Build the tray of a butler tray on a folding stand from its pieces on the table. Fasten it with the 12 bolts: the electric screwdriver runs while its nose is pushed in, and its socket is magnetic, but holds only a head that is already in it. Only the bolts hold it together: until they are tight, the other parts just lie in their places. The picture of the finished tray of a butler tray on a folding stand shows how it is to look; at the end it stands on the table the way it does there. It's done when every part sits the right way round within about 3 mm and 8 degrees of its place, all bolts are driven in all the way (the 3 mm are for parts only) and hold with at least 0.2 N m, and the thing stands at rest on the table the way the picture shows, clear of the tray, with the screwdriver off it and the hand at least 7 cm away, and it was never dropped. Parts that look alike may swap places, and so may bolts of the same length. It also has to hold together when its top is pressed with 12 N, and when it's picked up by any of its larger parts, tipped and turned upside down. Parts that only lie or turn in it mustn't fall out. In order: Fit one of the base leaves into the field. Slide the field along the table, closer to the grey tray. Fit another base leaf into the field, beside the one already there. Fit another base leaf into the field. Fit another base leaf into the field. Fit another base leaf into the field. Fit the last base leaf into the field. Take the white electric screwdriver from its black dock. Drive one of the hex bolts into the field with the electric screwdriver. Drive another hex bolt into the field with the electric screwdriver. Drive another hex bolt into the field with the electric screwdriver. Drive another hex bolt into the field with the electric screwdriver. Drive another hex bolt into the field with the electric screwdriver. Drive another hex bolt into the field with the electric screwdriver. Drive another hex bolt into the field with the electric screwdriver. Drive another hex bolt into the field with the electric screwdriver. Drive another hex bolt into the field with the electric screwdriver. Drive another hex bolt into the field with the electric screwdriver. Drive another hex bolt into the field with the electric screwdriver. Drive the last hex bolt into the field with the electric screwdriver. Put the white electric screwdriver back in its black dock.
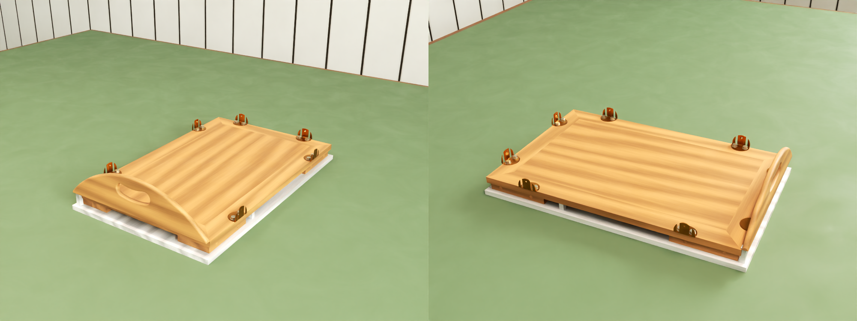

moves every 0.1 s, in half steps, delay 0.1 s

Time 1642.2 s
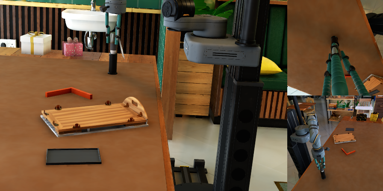C516 R469591795498600503600501508037e501502746

hold
R500496500
hold
hold
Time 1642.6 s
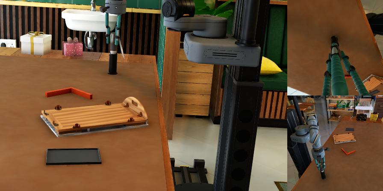C516 R469592795499600503600501508037e501502746

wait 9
R500500500500500500525
hold
hold
hold
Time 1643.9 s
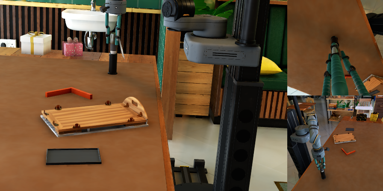C516 R469592795498600503600501508043e501502746

hold
hold
R500500500
R500494500
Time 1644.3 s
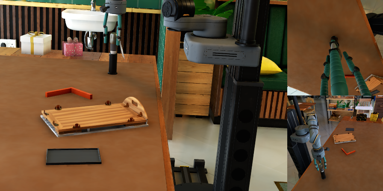C516 R469592795498600503600501508062e501502746

R499484499
R499470499
R499452499
R501434499
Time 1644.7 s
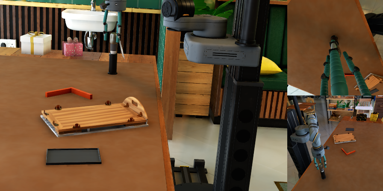C516 R468587795498600503600501508062e502500745

R503422497
R500420497
R499426499
R499446501
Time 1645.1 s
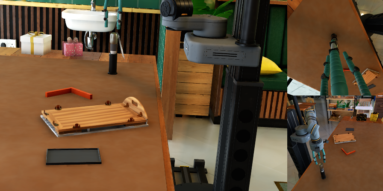C516 R469570794498600503600502508062e503493743

R500468503
R500486503
hold
hold
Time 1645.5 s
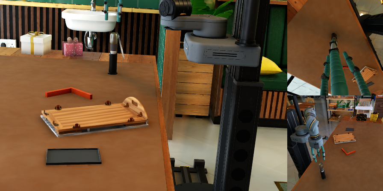C516 R469564795498600503600501508062e503490744

hold
hold
hold
hold
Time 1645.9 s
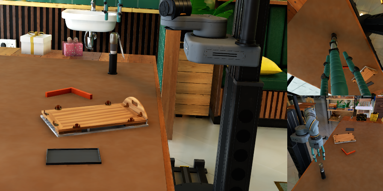C516 R468564795498600503600501508062e503490744

hold
hold
hold
hold
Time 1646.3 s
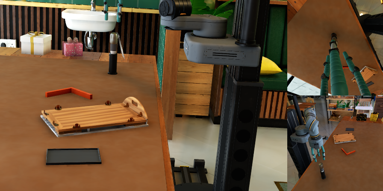C516 R468564795498600503600501508062e503490744

done
